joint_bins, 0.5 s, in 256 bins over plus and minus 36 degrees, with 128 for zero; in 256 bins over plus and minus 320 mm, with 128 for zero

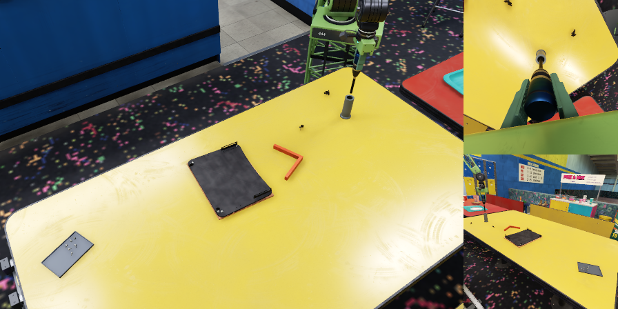R joints -14 24 123 -3 33 84, 657 143 1023, 1 -2 -100, -93 -37 0, 36. Torso joints 630. Base. Camera 2078 139 1971, -63 -24 -73, -33 94 -3

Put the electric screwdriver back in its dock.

128 134 132 127 118 129 0 128 128 128 128
